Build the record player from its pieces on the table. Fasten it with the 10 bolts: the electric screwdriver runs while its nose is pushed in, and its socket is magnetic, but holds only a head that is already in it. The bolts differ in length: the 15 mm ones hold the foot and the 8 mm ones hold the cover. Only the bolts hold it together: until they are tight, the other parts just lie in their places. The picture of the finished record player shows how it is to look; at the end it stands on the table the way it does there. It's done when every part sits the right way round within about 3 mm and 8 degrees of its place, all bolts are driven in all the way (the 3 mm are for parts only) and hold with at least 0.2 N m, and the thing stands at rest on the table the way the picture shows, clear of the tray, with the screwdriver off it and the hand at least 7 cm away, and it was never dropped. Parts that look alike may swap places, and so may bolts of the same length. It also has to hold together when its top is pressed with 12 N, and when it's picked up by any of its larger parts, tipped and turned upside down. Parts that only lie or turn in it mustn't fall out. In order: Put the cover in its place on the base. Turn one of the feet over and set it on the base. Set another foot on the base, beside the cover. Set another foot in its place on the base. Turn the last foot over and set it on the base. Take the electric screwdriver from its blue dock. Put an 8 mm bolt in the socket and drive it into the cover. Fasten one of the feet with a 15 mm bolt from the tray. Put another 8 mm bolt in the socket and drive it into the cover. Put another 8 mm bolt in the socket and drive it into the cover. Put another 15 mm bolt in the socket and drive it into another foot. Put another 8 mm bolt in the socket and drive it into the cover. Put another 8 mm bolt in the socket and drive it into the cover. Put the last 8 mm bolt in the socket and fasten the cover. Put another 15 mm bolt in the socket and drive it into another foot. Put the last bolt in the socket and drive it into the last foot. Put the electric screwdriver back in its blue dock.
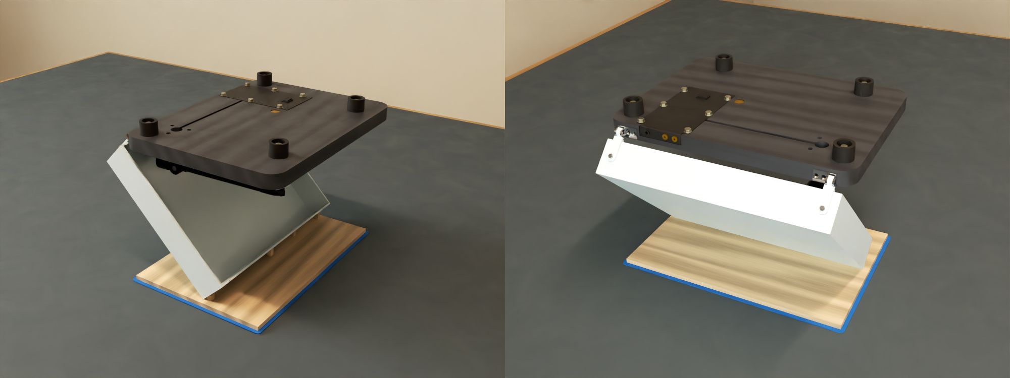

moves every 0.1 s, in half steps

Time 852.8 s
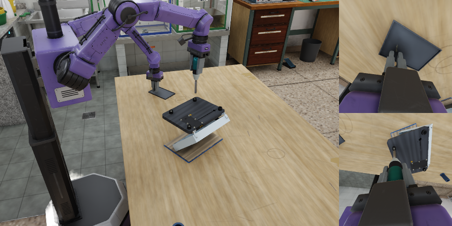C533 R530628526493600494559499419035e461554490 L476703624501600499591499459011e424585614

L500474500
L498482501
hold
hold
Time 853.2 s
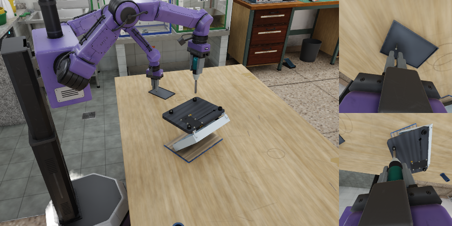C533 R530628526493600494559499419035e461554490 L476700624501600499591499459011e423583614

hold
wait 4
L500498500500500500503
L502492506
L503484515500500500496
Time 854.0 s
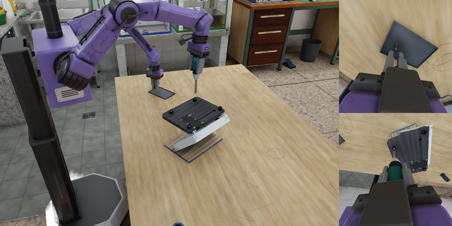C533 R530628526493600494559499419035e461554490 L476700624500600499591499459014e423583614

L510472525
L513466533
L515464533
L513470530
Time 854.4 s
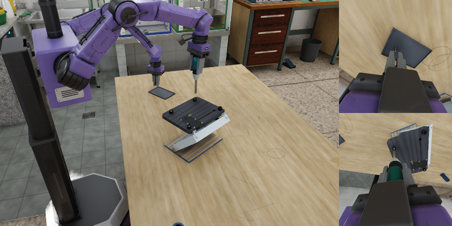C533 R529628526493600494559499419035e461554490 L478695629500600499591499459010e422582616

L509478520
hold
L501494504500500500503
L499498503500500500503
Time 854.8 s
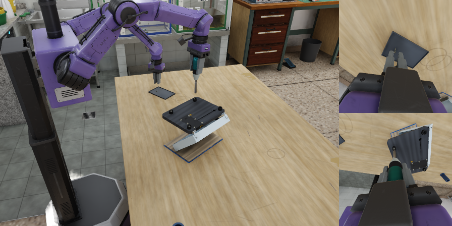C533 R530628526493600494559499419035e461554490 L479693631500600499591499459013e421581617

L500500500500500500497
L500500500
hold
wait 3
L498500501500500500503
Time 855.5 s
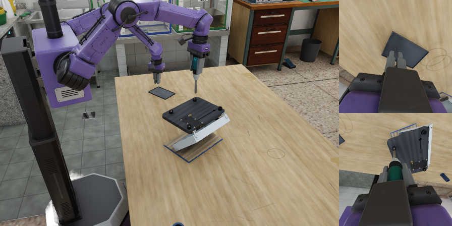C533 R530628526493600494559499419035e461554490 L479693631500600499591499459009e421581617

L498500501500500500503
hold
L500500500500500500497
hold
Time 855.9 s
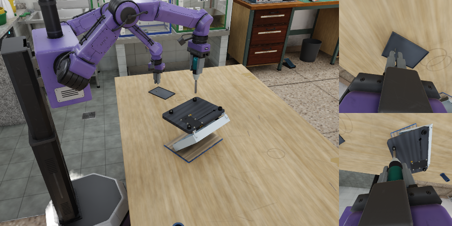C533 R530628526493600494559499419035e461554490 L479693631500600499591500459009e421581617

L499498498
hold
hold
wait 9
L500504500
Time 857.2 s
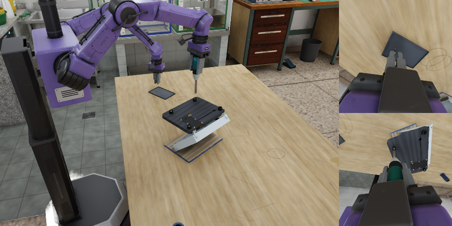C533 R530628526493600494559499419035e461554490 L479693631500600499591500459009e421581617

L500508500
L500518500
L500528500
L500538500
